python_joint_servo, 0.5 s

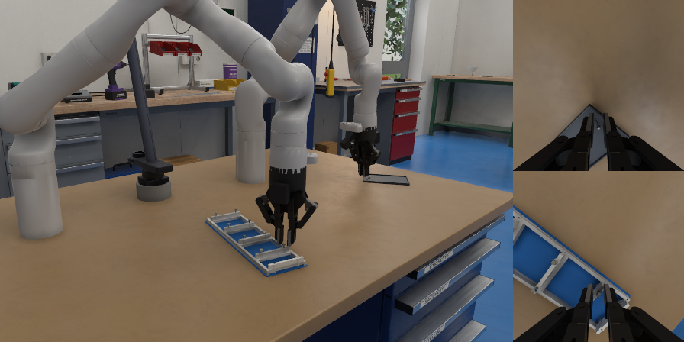R joints 49 53 25 76 -24 56 -84, 524 16 51, -1 0 -100, 90 43 -1, 15. L joints -32 34 20 123 -24 23 -7, 310 612 44, 1 7 -100, -98 21 0, 13. Camera 1093 -584 408, -71 65 -26, 67 74 1
right.servo_j([0.863, 0.924, 0.438, 1.331, -0.426, 0.984, -1.462])
right.gripper.move(0.015)
left.servo_j([-0.565, 0.591, 0.345, 2.152, -0.414, 0.397, -0.131])
left.gripper.move(0.013)

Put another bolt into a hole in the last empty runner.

right.servo_j([0.796, 0.901, 0.304, 1.342, -0.292, 0.951, -0.933])
